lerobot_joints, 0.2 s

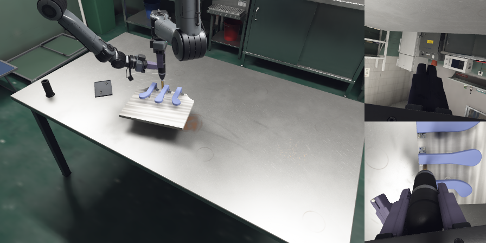R joints -17 14 -44 109 18 -86 -78, 227 -70 253, 0 1 -100, -97 -26 0, 36. L joints 2 19 -66 58 12 28 19, 326 4 161, 58 -75 -31, 79 61 0, 2. Torso joints 759. Base. Camera -762 -586 900, 68 28 -68, 39 -92 1
{"right_j1.pos": -17.3, "right_j2.pos": 14.4, "right_j3.pos": -43.6, "right_j4.pos": 108.7, "right_j5.pos": 18.0, "right_j6.pos": -85.7, "right_j7.pos": -77.6, "right_grip.pos": 38, "left_j1.pos": 1.8, "left_j2.pos": 19.0, "left_j3.pos": -65.6, "left_j4.pos": 57.5, "left_j5.pos": 11.8, "left_j6.pos": 28.1, "left_j7.pos": 18.9, "left_grip.pos": 2, "t1.pos": 758.9, "forward.pos": 0.0, "left.pos": 0.0, "turn_left.pos": 0.0}

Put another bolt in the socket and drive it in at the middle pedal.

{"right_j1.pos": -17.2, "right_j2.pos": 14.4, "right_j3.pos": -43.8, "right_j4.pos": 108.6, "right_j5.pos": 18.1, "right_j6.pos": -85.8, "right_j7.pos": -77.3, "right_grip.pos": 0, "left_j1.pos": 1.8, "left_j2.pos": 19.0, "left_j3.pos": -65.6, "left_j4.pos": 57.5, "left_j5.pos": 11.8, "left_j6.pos": 28.1, "left_j7.pos": 18.9, "left_grip.pos": 0, "t1.pos": 758.9, "forward.pos": 0.0, "left.pos": 0.1, "turn_left.pos": 0.0}
